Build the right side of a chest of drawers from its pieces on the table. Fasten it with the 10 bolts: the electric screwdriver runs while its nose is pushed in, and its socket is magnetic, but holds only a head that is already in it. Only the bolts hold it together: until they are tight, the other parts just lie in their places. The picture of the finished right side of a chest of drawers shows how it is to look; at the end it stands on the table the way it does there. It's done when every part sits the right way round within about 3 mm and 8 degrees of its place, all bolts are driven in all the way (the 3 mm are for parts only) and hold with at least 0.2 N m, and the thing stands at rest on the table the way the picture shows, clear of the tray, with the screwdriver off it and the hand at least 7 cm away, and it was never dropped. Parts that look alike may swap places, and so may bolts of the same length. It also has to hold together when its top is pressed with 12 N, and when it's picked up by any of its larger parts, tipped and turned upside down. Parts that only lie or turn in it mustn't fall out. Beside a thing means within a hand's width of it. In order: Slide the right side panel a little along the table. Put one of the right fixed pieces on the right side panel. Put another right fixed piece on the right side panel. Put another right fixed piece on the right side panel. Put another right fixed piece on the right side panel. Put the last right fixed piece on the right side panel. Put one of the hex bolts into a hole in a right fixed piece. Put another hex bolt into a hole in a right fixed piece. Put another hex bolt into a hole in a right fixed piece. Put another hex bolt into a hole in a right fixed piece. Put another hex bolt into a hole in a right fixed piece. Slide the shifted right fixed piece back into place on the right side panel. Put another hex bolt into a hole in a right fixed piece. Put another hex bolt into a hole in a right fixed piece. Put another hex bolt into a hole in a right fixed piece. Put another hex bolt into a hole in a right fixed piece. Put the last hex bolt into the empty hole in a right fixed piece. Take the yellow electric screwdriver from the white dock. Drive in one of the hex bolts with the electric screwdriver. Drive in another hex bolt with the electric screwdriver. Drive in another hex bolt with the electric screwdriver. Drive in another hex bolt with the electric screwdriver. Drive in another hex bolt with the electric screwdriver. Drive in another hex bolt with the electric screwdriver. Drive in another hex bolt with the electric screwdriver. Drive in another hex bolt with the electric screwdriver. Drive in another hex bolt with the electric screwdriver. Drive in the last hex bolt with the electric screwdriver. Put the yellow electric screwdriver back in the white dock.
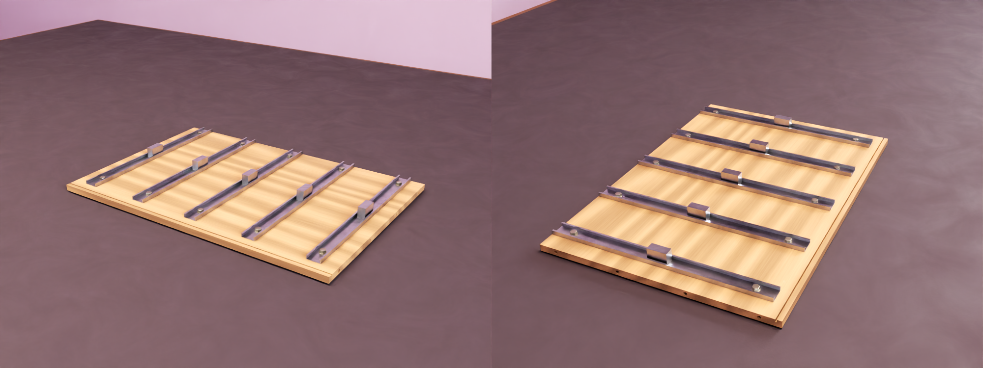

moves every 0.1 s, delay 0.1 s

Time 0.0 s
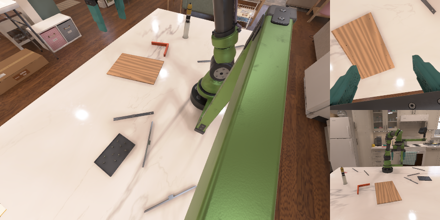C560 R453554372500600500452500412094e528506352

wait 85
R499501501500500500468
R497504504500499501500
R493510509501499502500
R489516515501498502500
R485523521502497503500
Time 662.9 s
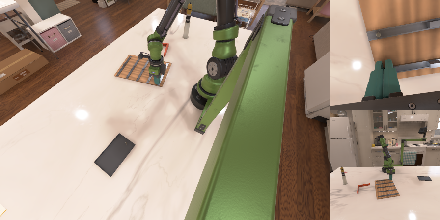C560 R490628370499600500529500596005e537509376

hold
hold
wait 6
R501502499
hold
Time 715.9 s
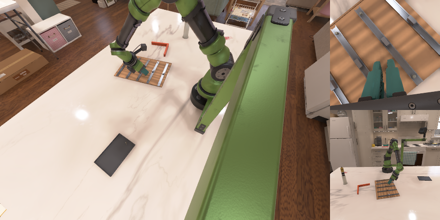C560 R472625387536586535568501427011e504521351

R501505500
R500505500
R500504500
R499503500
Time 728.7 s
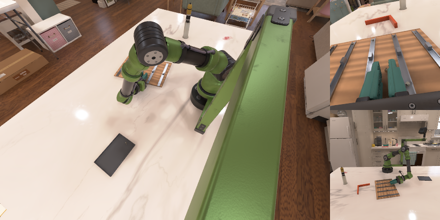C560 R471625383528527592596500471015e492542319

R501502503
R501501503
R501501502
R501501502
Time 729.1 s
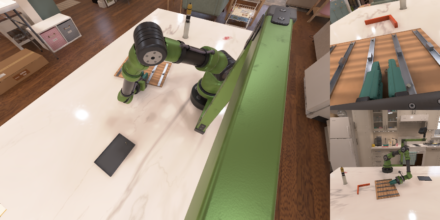C560 R471626384528527592596500471015e491543320

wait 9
R500500501
hold
hold
hold
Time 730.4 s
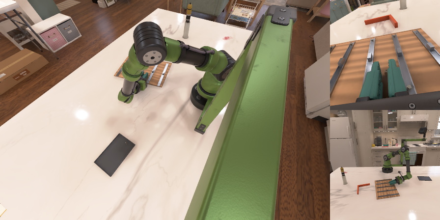C560 R471626385528527592596500471015e491543320

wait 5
R500501500500500500493
hold
R500500500
R500499500500500500496
R500500500500500500497
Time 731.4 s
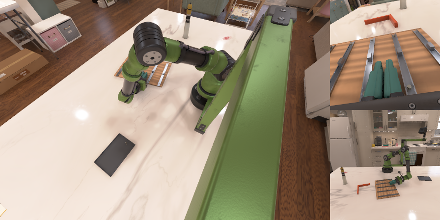C560 R471626385528527592596500471007e491543320

R500500500
hold
hold
R500500500500500500497
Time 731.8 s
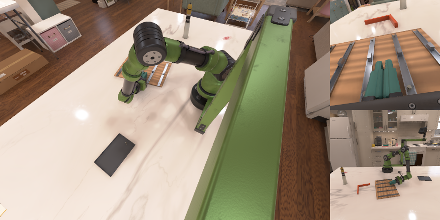C560 R471626385528527592596500471005e491543320

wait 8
R500497500
R501493500
R501489500498500501500
R501485500496499501500
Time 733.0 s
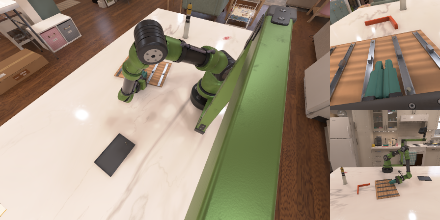C560 R471623385528528592596500471005e493540321

R504485499491498502500
R506486497486498504500
R509490495481497505500
R510494495478495506500
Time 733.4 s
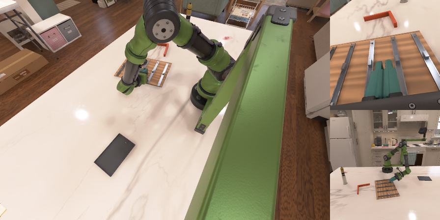C560 R473618384524543587596500473005e498530325

R512497495476493506500
R513498494475491505500
R513498494475489503500
R512499494476486502500
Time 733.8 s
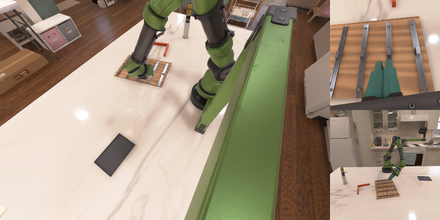C560 R479617382510572568599500485005e514513336

R512499493477483501500
R513500493477481500500
R513501491478478498500
R513502489480475496500
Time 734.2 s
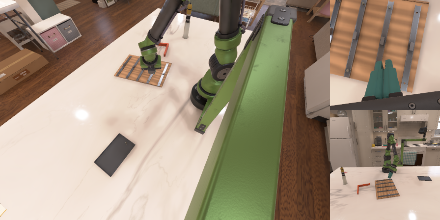C560 R484616379496591540599500511005e532504346

R512503489482471495500
R511503490484469494500
R512504489488465493500
R512505489490463493500e503500510
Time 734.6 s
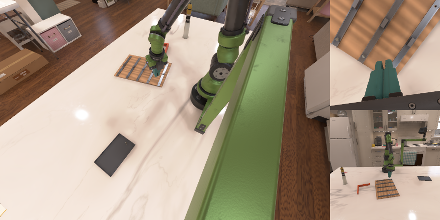C560 R489618375492599514586500551005e541502350

R509505491494471494500
R505503495497481497500
R504502496498486498500
R504503497498488498500
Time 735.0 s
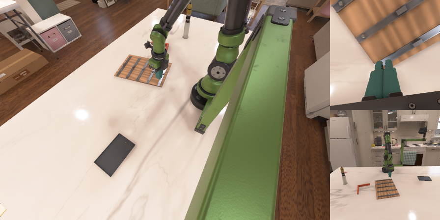C560 R493619371496600503559500581005e541502353

R504503496499488498500
R504503497499489498500
R504504496499487499500
R505505495499483499500
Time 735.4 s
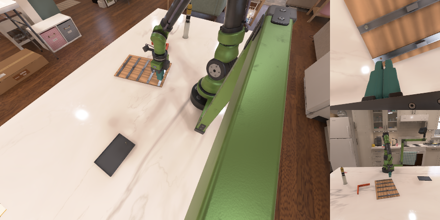C560 R494621370498600501546500589005e542502357

R504506495500485499500e505505524
R502506497500491500500
R501504498
R501502499500499500500
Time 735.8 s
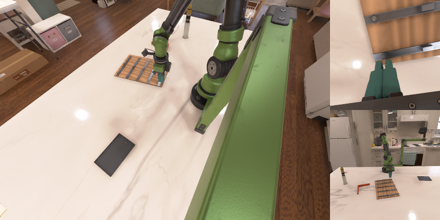C560 R496623368498600501529500596005e544504366

hold
hold
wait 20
R498500501
R494501504e498504512
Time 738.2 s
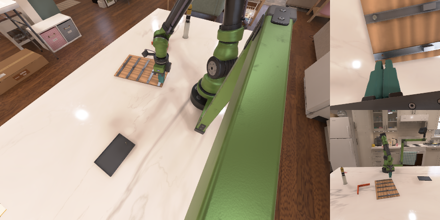C560 R496623368499600501529500596005e543504366

R491503507
R489504509e494509522
R490505508
R493506505500500500500e494508516
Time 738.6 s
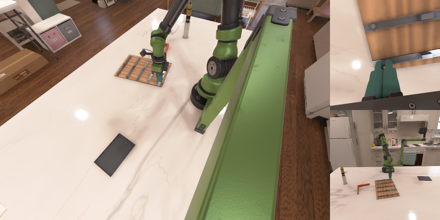C560 R492624371499600501529500596005e542507372

R496506502
R497503501
R498501501
R498500501
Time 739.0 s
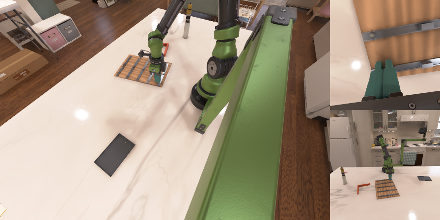C560 R490627372499600501529500596005e540509377

R498500500
R498500500
R498500500
hold
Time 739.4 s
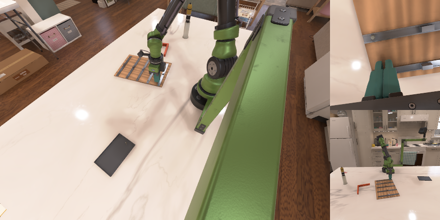C560 R489627372499600501529500596005e539509377

R501498500
R504495498
R508494495
R512495491
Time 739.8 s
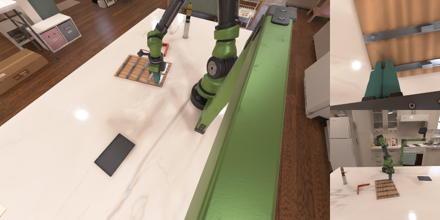C560 R490626372499600501529500596005e540509376

R513496490e512495493
R511496491
R508497494
Re504500501
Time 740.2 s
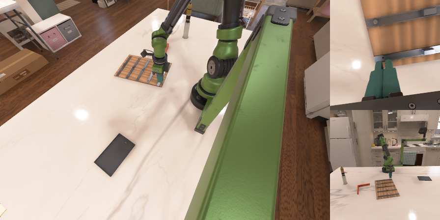C560 R495624368499600501529500596005e545506373

hold
hold
hold
hold
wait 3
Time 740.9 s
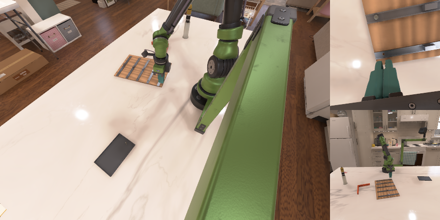C560 R495623368499600501529500596005e546506373

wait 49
R497501501
R493503502
R489505503
R487505504
R489505504
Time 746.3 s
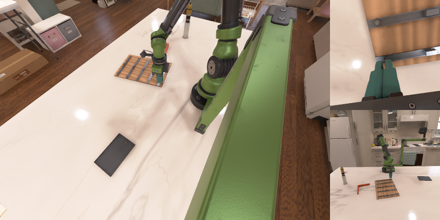C560 R493624368499600501529500596005e543508375

R492504503
R496504501
R499503500
R500502499
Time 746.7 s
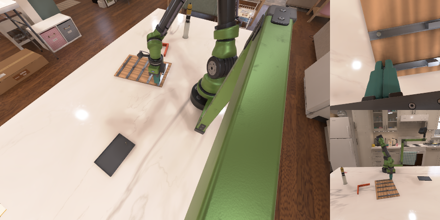C560 R489626370499600501529500596005e539510378

R500502500
hold
R499501500
hold
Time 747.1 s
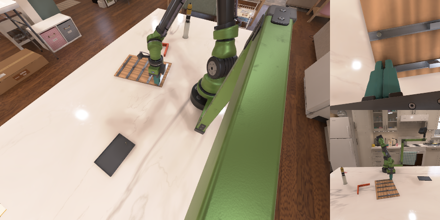C560 R489627370499600501529500596005e539510379

R500500501
hold
R501501501
R501501500
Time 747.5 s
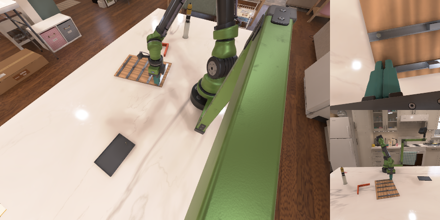C560 R489627370499600501529500596005e539510379

hold
R500501500
R499502500
R499502500
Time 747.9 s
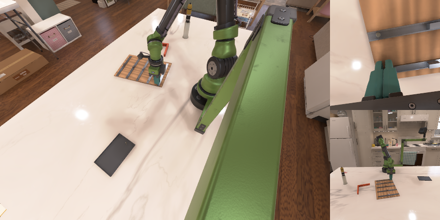C560 R489628370499600501529500596005e539510379

R499502500
R500502500
hold
hold
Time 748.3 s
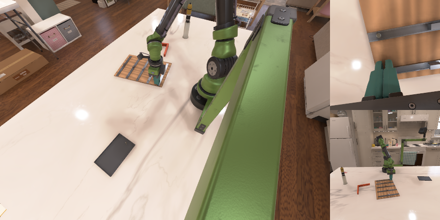C560 R489628370499600501529500596005e538511380

hold
hold
hold
hold
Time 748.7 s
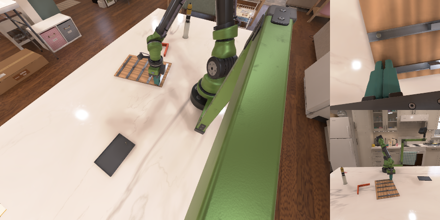C560 R489628370499600501529500596005e538511379

hold
hold
R501501500
hold
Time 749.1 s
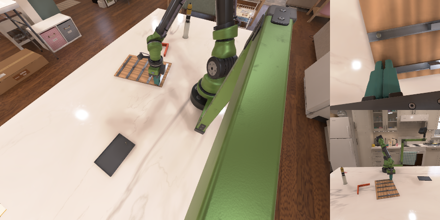C560 R489628370499600501529500596005e538511379

R500502499
hold
R499501499
hold
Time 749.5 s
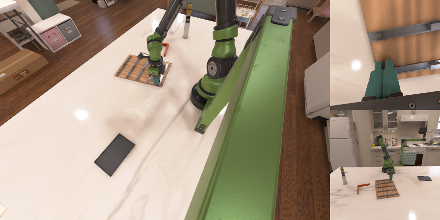C560 R489628370499600501529499596005e538511379

R498501500
hold
R498502501
hold
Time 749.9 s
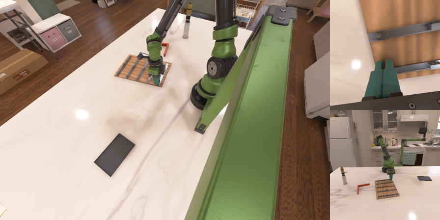C560 R489628370500600501529499596005e538511380

hold
R499501500
R500501500
hold
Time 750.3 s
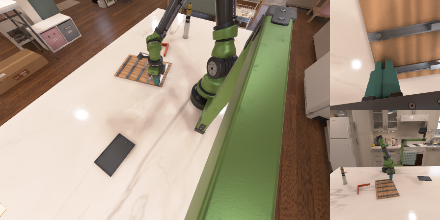C560 R489628370500600500529500596005e538511380

hold
hold
R500502500500502500500
R501503500500507500500
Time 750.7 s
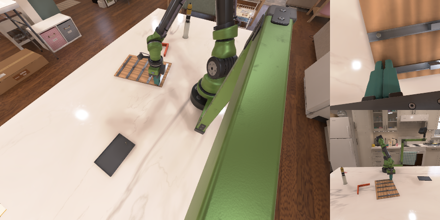C560 R489628370499600501529500596005e538511379

R501503501500515500500
R501503502500525500500
R502503503500533500500
R502503503500537501500
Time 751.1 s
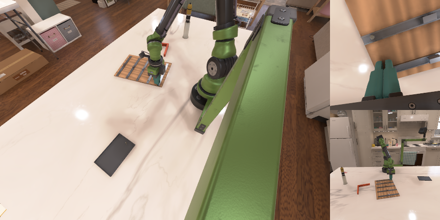C560 R489628370500600501554500584005e537510377

R502503503501539501500
R502502503501540500500
R503502503501541500500
R503502502500541500500
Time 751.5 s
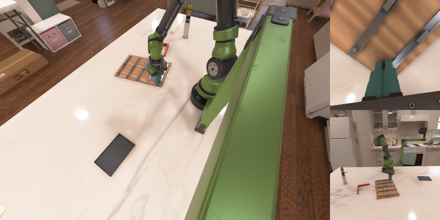C560 R490628371500600501587500549005e537508374

R504502501501541500500
R504502500501541500500
R504503500501541500500
R504503499500541500500
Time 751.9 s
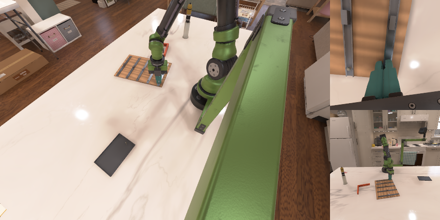C560 R492628372500600502600500491005e536507369

R504503498500540500500
R504503498500540500500
R503503497500541500500
R503503497500541499500
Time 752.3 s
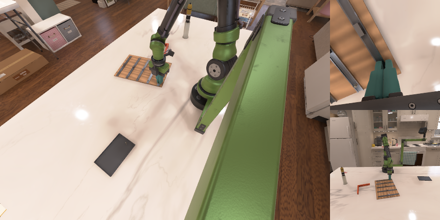C560 R493628371500600501578500438005e535506366

R502503497500540499500
R501502496500541500500
R501502496500541500500
R500502496500540500500
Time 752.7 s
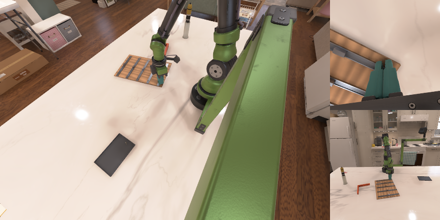C560 R494628369501600501523500403005e534505361

R500502496500540500500
R499502496500541500500
R499502496500541500500
R498502496500541500500
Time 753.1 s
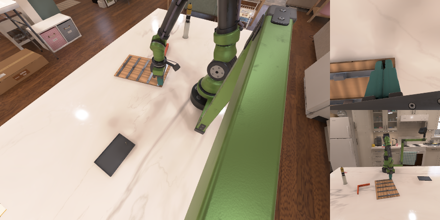C560 R494628368501600500465501406005e533505358

R498502496500540500500
R497502496499540500500
R497502497499541500500
R497502497500541500500
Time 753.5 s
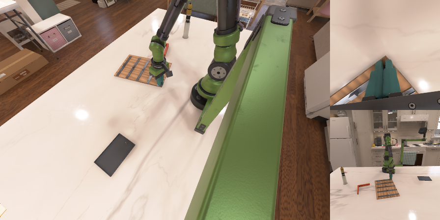C560 R493628367501600500424501435005e532505357

R496503498500540500500
R496502499500540500500
R496502500499541501500
R496502500500541501500
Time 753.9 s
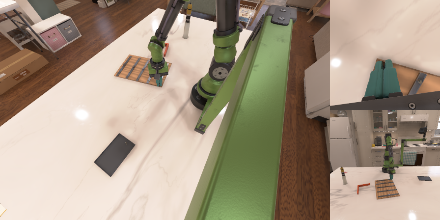C560 R492628366501600499400501496005e530505354

R497502501500541500500
R497502501500540500500
R497502501500540500500
R497502501500541500500
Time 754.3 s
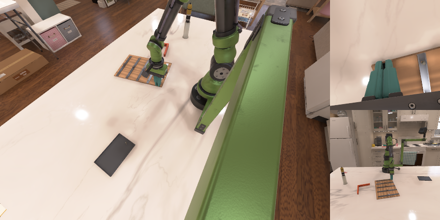C560 R490628366500600499411500546005e529505352

R497501501500541500500
R497501501500541500500
R498501501500541500500
R499501502500540501500e498501498
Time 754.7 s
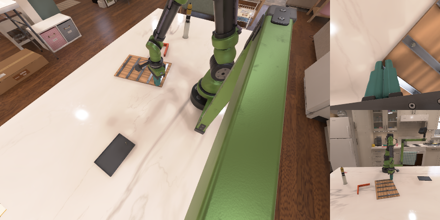C560 R489628368499600500452500588005e528506349

R499501502499540501500
R500501503499541500500
R500501503500540500500
R501502502500539500500
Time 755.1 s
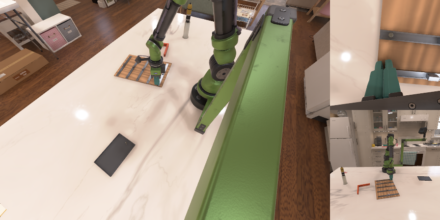C560 R489628369499600500509500600005e527506348

R501502502500536500500e494503489
R501502502500532500500e492504485
R501502502500527500500e491504484
R501502501500522500500
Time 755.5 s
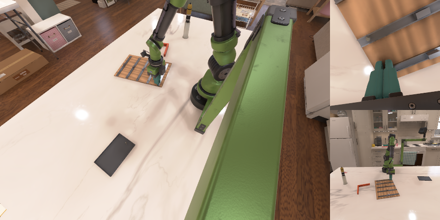C560 R489628370499600501557500582005e525507343

R501501501500516500500e494503488
R500501500500509500500
R500500500
hold
